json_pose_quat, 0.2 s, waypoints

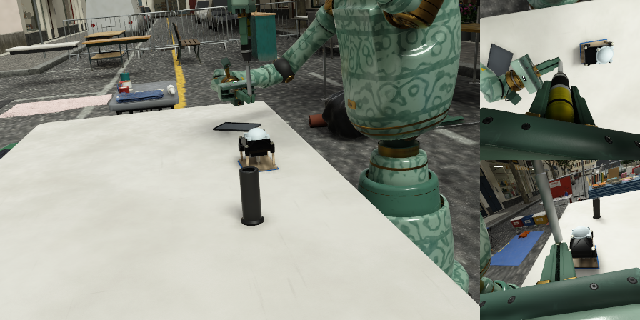R 464 -23 154, -23 96 -13, 97 23 0, 3. L 464 -13 326, 3 -1 -100, 38 93 0, 31. Base. Camera 720 1387 428, -14 -94 -31, -98 17 -8
{"right": {"position": [0.464, -0.023, 0.154], "rotation": [0.516, -0.469, -0.590, -0.408], "gripper": 0.003}, "left": {"position": [0.464, -0.013, 0.326], "rotation": [0.017, 0.192, 0.981, -0.001], "gripper": 0.031}, "base": [0.000, 0.000, 0.000]}

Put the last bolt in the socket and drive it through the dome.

{"right": {"position": [0.464, -0.023, 0.155], "rotation": [0.519, -0.467, -0.586, -0.411], "gripper": 0.000}, "left": {"position": [0.464, -0.012, 0.332], "rotation": [0.016, 0.168, 0.986, -0.001], "gripper": 0.021}}
